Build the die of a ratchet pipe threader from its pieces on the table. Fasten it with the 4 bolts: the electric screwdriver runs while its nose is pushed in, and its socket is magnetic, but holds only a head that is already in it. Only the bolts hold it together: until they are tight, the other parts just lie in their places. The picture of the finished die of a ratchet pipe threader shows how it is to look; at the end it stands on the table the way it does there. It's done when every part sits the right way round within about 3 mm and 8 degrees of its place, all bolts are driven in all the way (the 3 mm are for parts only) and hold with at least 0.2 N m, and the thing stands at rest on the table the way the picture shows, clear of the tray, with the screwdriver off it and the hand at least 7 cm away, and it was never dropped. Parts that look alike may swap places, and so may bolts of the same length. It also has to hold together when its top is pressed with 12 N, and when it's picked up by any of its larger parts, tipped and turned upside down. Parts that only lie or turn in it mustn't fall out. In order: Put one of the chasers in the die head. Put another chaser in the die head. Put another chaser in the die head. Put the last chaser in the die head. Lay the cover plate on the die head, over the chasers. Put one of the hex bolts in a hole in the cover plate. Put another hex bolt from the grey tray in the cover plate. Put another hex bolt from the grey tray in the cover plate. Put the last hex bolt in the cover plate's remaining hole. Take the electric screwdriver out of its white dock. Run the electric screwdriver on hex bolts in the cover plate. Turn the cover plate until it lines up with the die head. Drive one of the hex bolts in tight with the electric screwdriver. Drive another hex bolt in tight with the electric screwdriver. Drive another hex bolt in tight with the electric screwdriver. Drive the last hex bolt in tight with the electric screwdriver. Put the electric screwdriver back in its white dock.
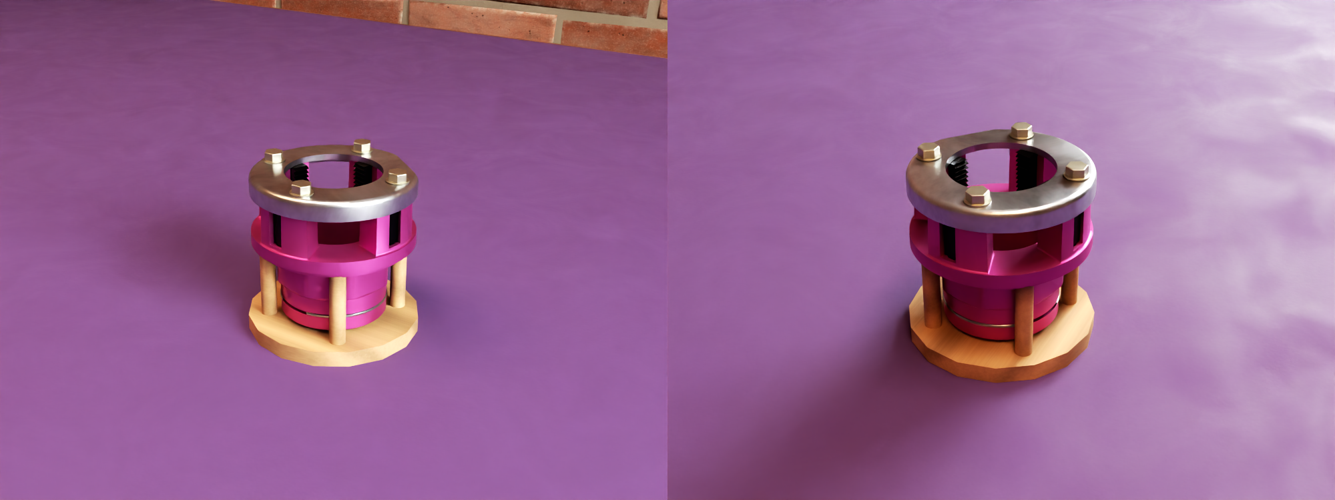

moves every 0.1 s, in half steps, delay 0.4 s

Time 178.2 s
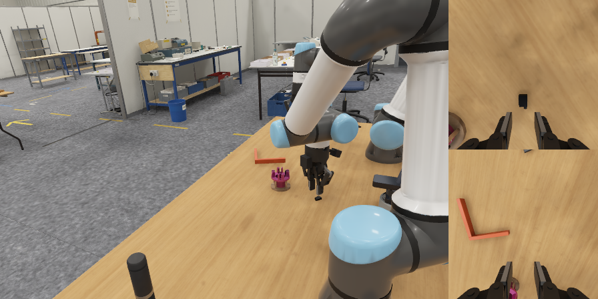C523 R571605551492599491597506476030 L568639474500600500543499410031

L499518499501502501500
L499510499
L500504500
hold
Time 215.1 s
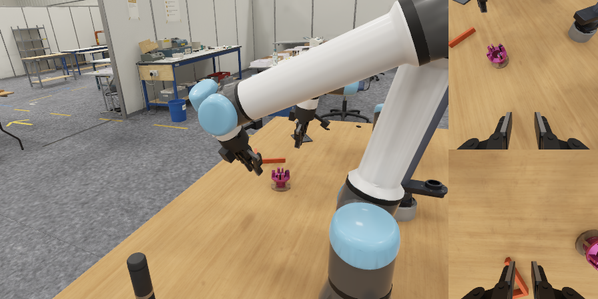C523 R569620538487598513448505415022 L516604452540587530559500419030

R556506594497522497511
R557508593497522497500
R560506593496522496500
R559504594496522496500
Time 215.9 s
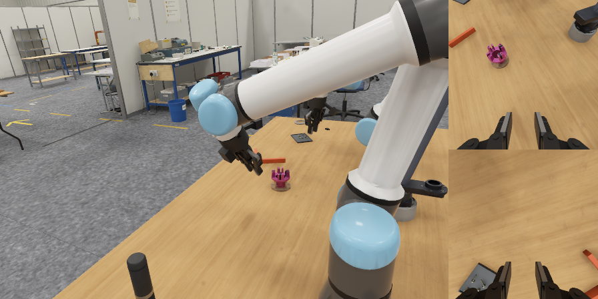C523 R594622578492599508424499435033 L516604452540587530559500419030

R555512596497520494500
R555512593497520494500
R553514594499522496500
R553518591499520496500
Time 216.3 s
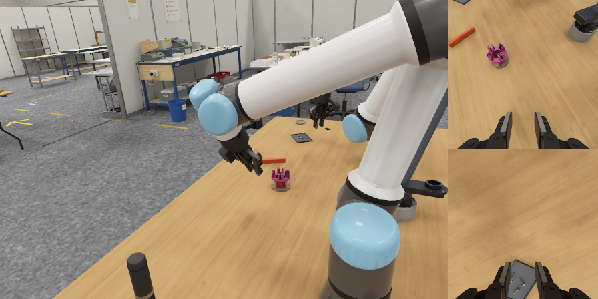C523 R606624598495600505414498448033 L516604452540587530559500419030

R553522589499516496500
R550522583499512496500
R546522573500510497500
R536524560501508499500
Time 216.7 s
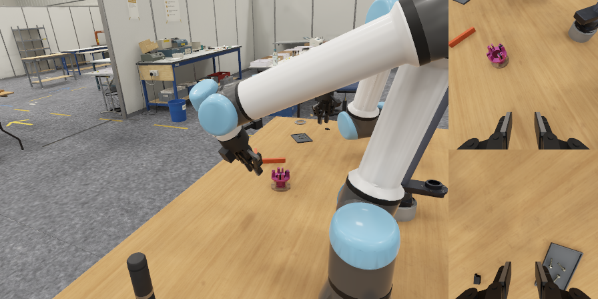C523 R618627618498600502407499462033 L516604452540587530559500419030

R526528545501506499500
R516526530
R509526517
R504518507
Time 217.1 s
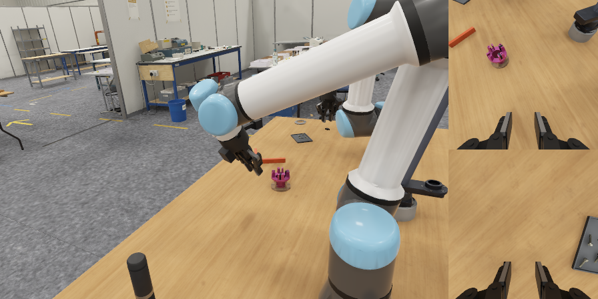C523 R628632635500600500404500471033 L516604452540587530559500419030

R501508501
hold
hold
hold
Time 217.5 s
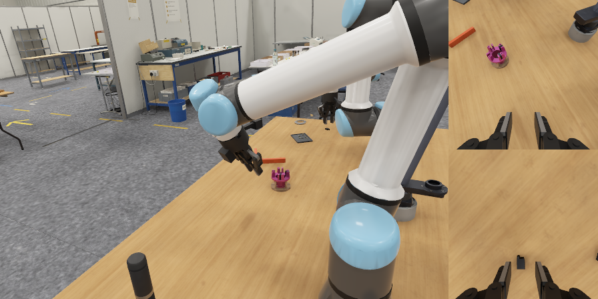C523 R631638640500600500404500473033 L516604452540587529559500419030

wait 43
R501504501500500500496
R501514501
R501524501
R501528501500502500500
R500526500
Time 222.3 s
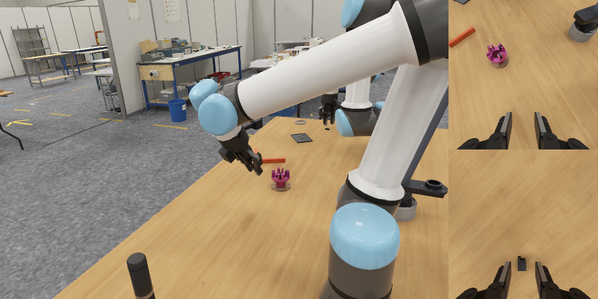C523 R631638641500600501404500472032 L516604452540587529559500419030

R501522499
R501514499
hold
hold
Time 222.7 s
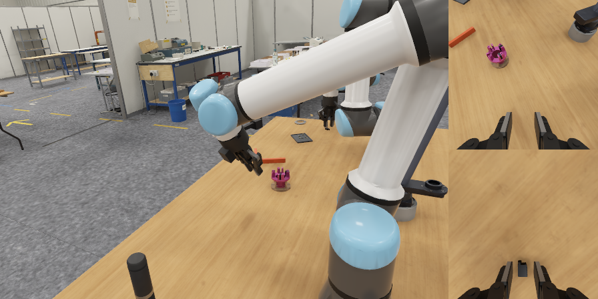C523 R631643641500600500404500473029 L516604452540587529559500419030

R499500501500500500481
hold
R500500500
R500500500500500500494
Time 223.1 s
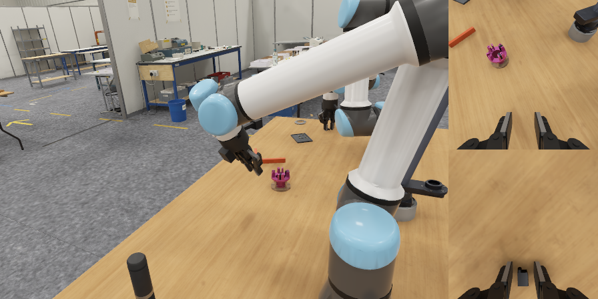C523 R632646641500600501404500473029 L516604452540587529559500419030

hold
hold
R500500500500500500504
hold
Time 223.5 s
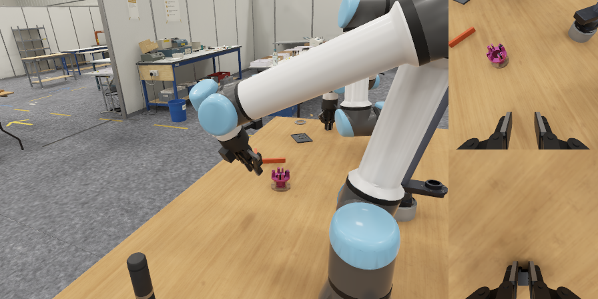C523 R631646641500600501404500473013 L516604452540587529559500419030

hold
hold
hold
hold
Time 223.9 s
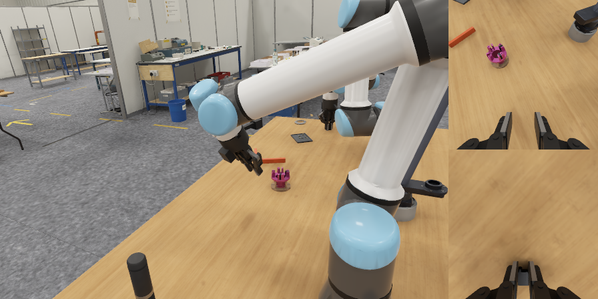C523 R631646641500600501404500473013 L516604452540587529559500419030

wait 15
R500496500
R497484497
R493470490499496501500
R483458475496490501500
R471452461494482503500
R456454445492472506500
R444456434487462510500
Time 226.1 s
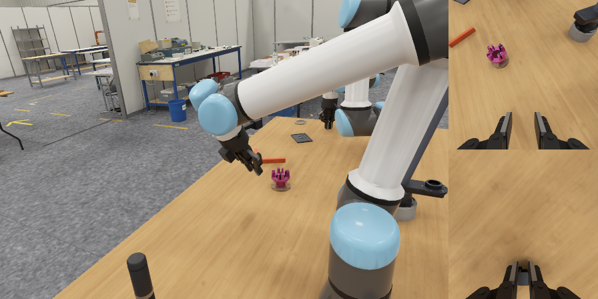C523 R631642640500600500404500472013 L516604452540587529559500419030

R440460427483452514500
R441464426483444517500
R440468424483442520500
R438470423483442523500 L500500503
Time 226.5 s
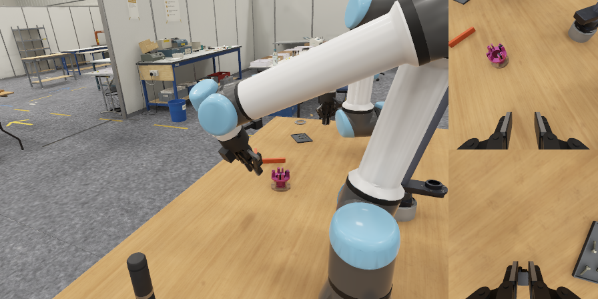C523 R622632629496600495412494453013 L516604452540587529559500419030

R436472423483440526500 L506500514
R434472424486442528500 L512500528
R433474423488444530500 L519498546501496499500
R431476421489444531500 L526494562506492497500
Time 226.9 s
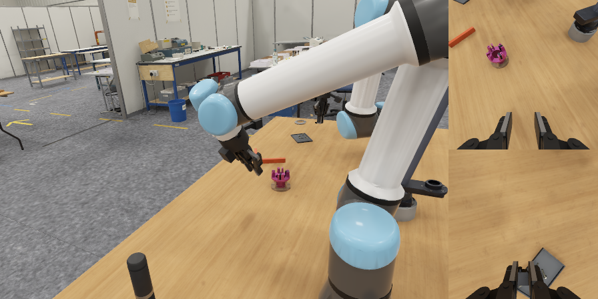C523 R609625612489597480441477422013 L516604452540587529559500419030

R430478423490446535500 L530492578510488496500
R429478424490446538500 L535490587513482493500
R433480423493448538500 L535486593514480491500
R434482419493448541500 L533484597515480490500
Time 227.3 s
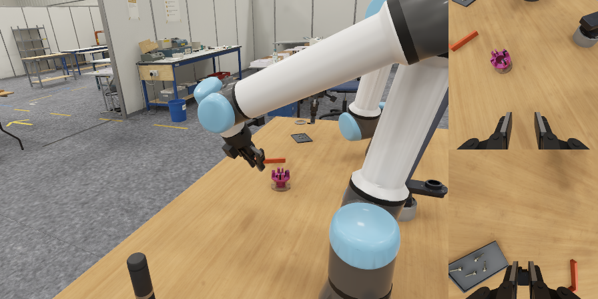C523 R594619595481592466485463408013 L520604462540586531561500420030

R437484419495450542500 L532486596514480489500
R436486417495452545500 L533486594515478487500
R436484417496454547500 L532486596517478489500
R438484417499458547500 L532488596517480489500
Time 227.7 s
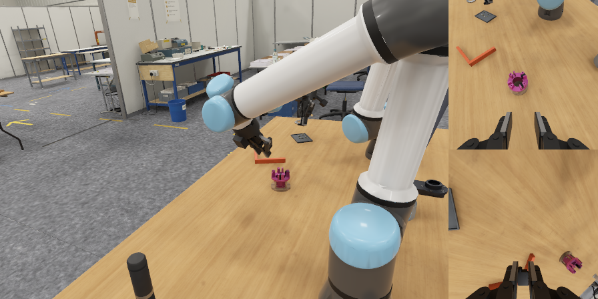C523 R580615577474584452533461414013 L527601482540581543571503429030

R438484420499462544500 L535494590515482487500
R438486423499468541500 L536498583515484487500
R444490431499476533500 L532498576514486489500
R453494440499484524500 L526498565511488491500
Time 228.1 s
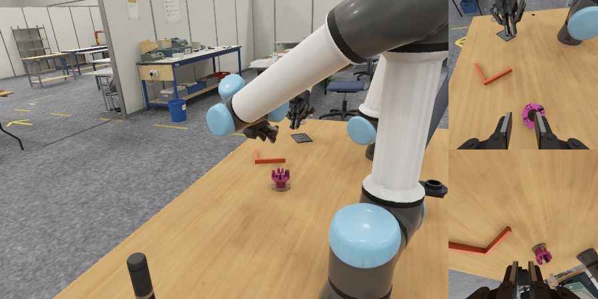C523 R566612559467573441571478433013 L534598503539573556581502441030

R460496449499490516500 L522502555508492494500
R467498456499494510500 L519506544
R477502469499498507500 L514510531503498497500
R486506478 L510512521
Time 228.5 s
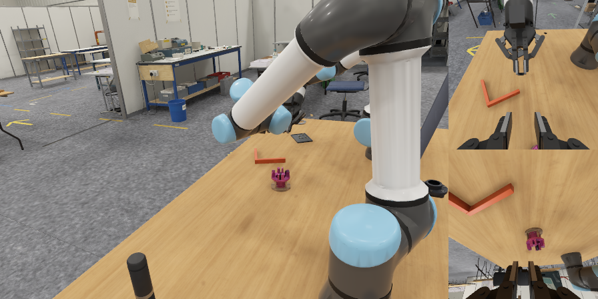C523 R554609544464565434586496449013 L541598520539565565586500449030

hold
R497502497 L500502503
hold
hold
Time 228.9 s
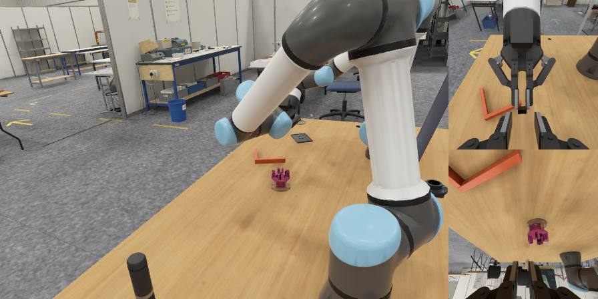C523 R549610536462563432587500451013 L544600527539563567587499451030

hold
hold
hold
hold
hold
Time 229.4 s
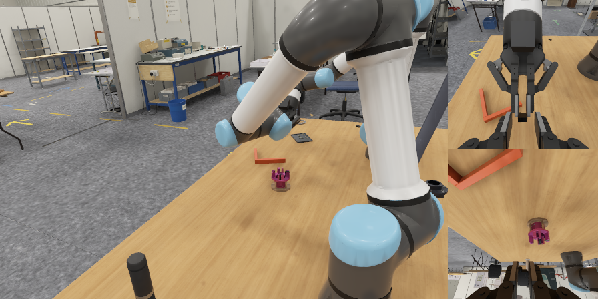C523 R548610536462563432587500451013 L544600528539563567587499451030

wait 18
L501502501500500500496
L504510507501500499500
L506518511
L506518511
L503512508
L503510506501500499500
L501506504
hold
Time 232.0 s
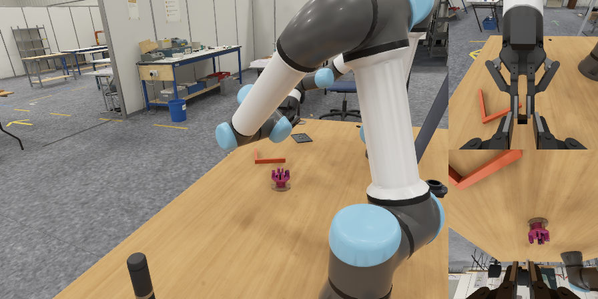C523 R548610536462563432587500451013 L545603529539562568587499451026

hold
L500500500500500500483
hold
hold
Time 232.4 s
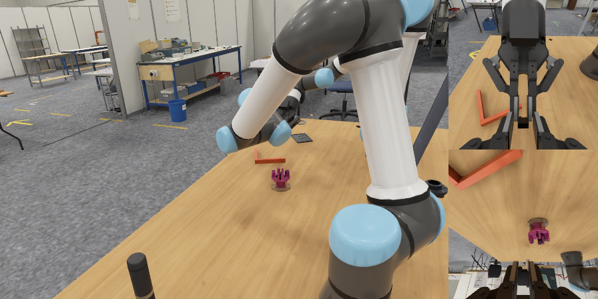C523 R548610536462563432587500451013 L545605531539562568587499451026

L500500500500500500494
hold
hold
hold
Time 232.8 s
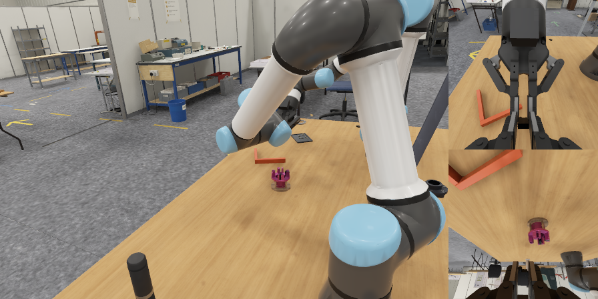C523 R548610536462563432587500451013 L545605531539562568587499451014

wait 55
R500500500500500500515
R500500500500500500511
hold
R503494506
R509486511
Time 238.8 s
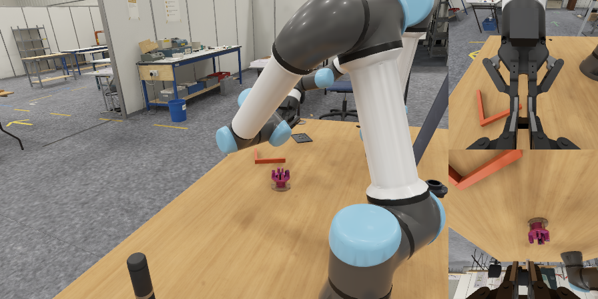C523 R548610536462563432587500451015 L545605531539562568587499451014

R511482517
R513482518
R520482528499502496500 L496506490
R534480542497508492500 L488512477497500500500
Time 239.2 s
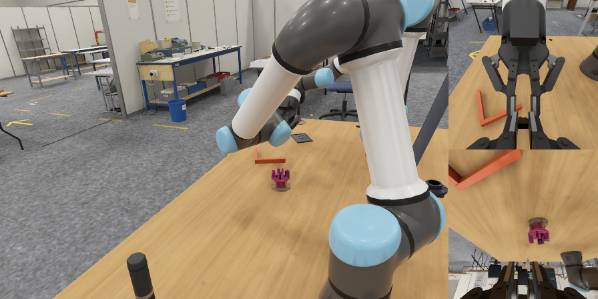C523 R549609537462563432587500451024 L545605531539562568587499451014

R551488556494518477500 L481518462483498503500
R564498563488528463500 L476522451466496506500
R566504559487536456500 L473524442451492510500
R561504552485542452500 L471522435441490512500
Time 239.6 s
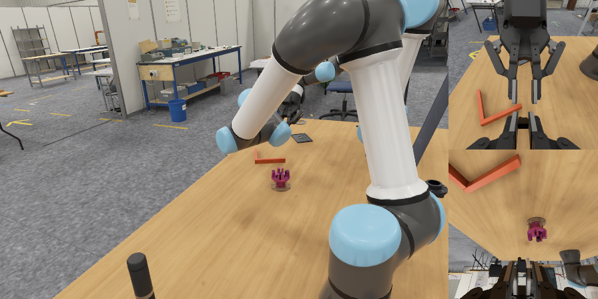C523 R553605542462563433586498449024 L545606529539562568587499451014

R554504545485544452500 L473524434439490516500
R547506543485544452500 L478534439442492516500
R544508543485546452500 L483540452453492513500
R543508542487546453500 L486540469468494510500
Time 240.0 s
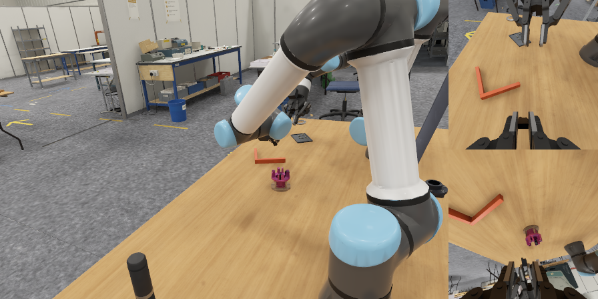C523 R566604555463567436568473432024 L539611518534579551589490456013

R541508541488546455500 L490534485483498506500
R543508539488548455500 L496526493
R546510539488550455500 L499516499499500501500
R548510539490550456500
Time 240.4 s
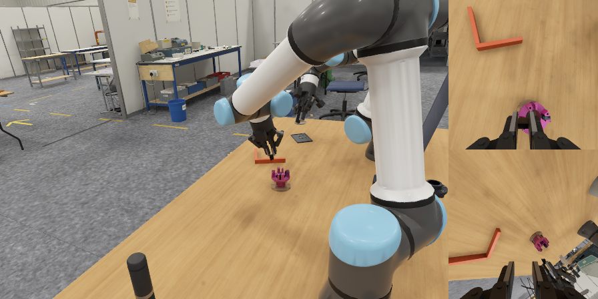C523 R577605565466573441527447419024 L535618506524595520593484467013

R547508538490552459500
R544506538490552459500
R544508538490552459500
R541510538491554460500
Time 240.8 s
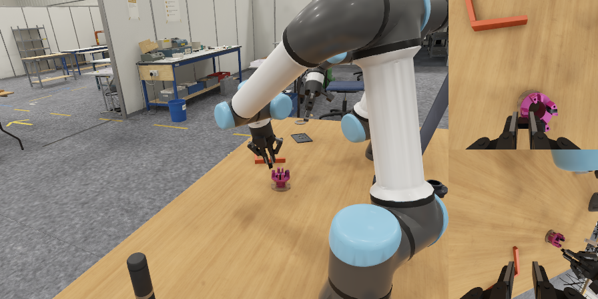C523 R587607574469578446478439424024 L534623505522596515593484468013

R541512538493556462500
R543512536494556463500
R543508536493556465500
R543506536494556466509
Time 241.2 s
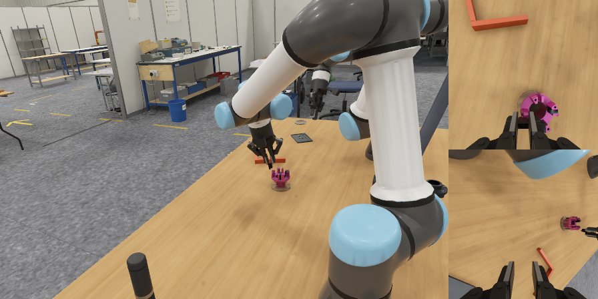C523 R596609582472583452434447447024 L534623505522596515593484468013

R544506538494556466500
R544508538494558466500
R543510539495560468500
R543510536497560469500
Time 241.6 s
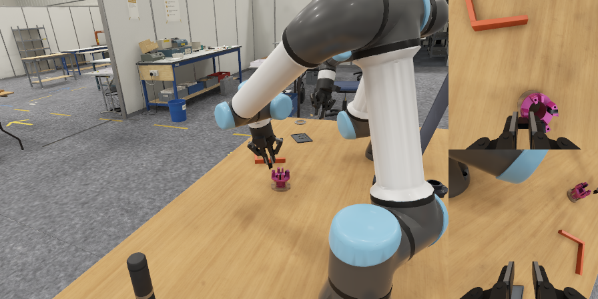C523 R605610590476587458407466484024 L534623505522596515593484468013

R543510536497558472500
R543510536497560472500
R543512536498560473500
R544512538500560475500
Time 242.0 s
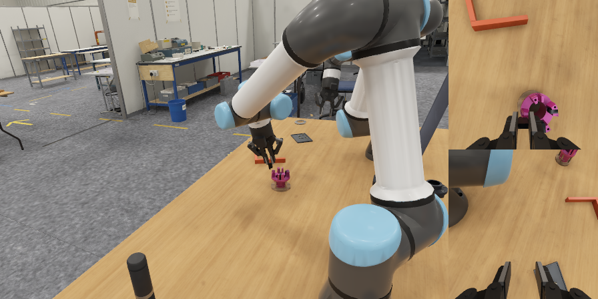C523 R615612598480591464405490529033 L534623505522596515593484468013

R543512539500562475500
R541512541500562475500
R541512538501562479500
R541512535503562480500
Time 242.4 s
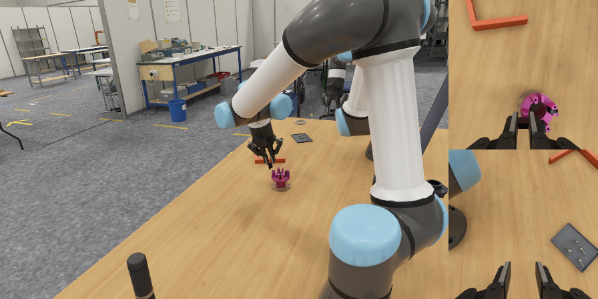C523 R625615606483594471427508568033 L534623505522596515593484468013

R540514534503562480500
R541516535503562480500
R544514535504562482500
R544512535503564483500
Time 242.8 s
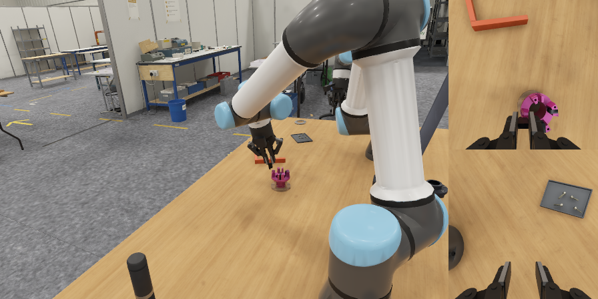C523 R634617615487597478470517594033 L534623505522596515593484468013

R541512538504564484500
R543514539506564486500
R544516538507564487500
R546516539507564487500
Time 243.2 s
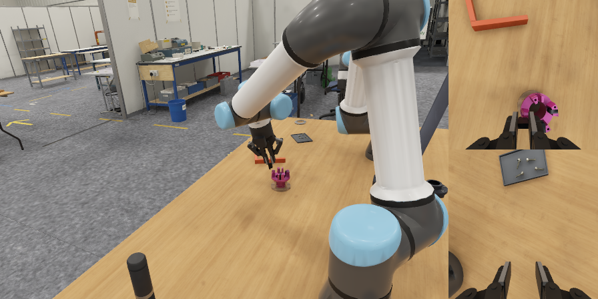C523 R643620623491598484519517597033 L534623505522596515593484468013

R551520542507564487500
R557526548508564489500
R556532549508556491500
R551536548508546494500
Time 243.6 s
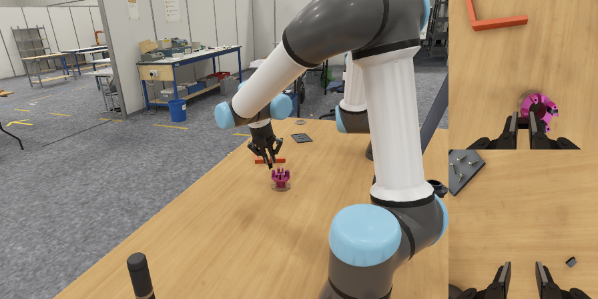C523 R653623631495599491565510576033 L534623505522596515593484468013

R544536541507534496500
R533532529504524496500
R521528518503512497500
R511526508
